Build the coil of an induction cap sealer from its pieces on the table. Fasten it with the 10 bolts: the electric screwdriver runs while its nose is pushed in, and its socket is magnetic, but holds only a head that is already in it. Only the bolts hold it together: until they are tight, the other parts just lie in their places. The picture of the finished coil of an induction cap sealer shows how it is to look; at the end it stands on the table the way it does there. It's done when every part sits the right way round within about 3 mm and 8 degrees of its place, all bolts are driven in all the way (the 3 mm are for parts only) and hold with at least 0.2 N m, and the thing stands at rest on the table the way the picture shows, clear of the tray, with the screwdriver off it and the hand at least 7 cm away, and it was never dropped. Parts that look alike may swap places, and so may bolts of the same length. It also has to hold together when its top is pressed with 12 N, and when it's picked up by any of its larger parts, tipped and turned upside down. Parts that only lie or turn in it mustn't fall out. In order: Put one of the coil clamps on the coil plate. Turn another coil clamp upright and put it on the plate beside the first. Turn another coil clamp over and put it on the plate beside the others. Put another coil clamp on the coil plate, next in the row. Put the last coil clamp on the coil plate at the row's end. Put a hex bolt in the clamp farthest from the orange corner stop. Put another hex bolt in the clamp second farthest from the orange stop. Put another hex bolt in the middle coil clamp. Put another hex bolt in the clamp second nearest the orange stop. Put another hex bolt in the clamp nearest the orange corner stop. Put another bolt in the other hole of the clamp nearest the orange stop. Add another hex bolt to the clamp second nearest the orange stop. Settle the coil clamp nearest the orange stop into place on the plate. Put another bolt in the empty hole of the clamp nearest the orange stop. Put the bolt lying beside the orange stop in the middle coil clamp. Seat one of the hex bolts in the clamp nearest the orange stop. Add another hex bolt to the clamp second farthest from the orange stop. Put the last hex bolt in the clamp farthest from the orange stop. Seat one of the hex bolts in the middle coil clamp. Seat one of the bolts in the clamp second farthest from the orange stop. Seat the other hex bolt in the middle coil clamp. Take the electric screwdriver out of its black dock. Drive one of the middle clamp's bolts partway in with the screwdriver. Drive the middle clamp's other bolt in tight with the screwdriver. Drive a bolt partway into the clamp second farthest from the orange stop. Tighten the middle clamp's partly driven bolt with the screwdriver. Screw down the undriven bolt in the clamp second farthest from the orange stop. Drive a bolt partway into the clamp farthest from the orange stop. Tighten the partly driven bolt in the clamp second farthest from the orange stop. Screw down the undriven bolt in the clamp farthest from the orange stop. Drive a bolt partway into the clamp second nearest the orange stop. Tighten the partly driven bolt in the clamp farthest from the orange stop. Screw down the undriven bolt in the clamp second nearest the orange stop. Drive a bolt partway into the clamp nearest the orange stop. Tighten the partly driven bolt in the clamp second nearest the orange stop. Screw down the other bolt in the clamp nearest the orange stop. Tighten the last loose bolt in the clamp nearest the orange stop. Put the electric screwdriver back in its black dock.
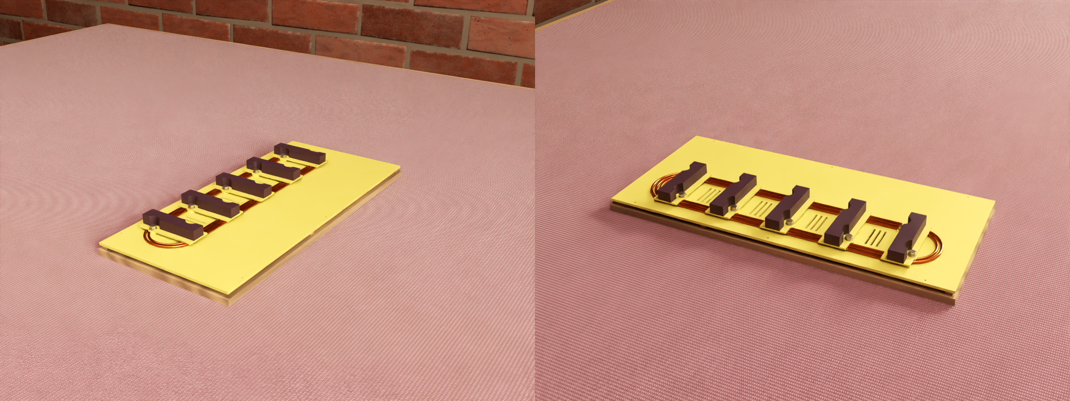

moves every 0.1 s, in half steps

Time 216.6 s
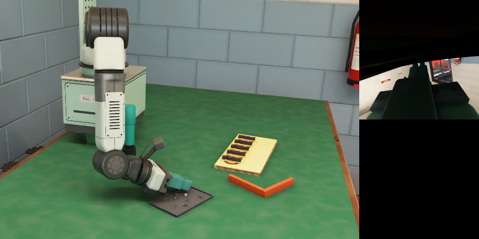C518 R511630522583540538459500591006e457529525

R519466525497496505500
R532462549494492511500
R543470569490486520500
R550478580485480529500
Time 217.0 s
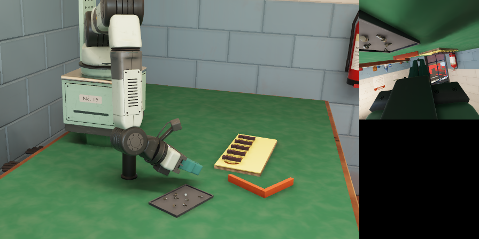C518 R518623534575552541452500588006e465516530

R550486584482478532500
R548492585480478532500
R551496588478476533500
R548496583477476531500
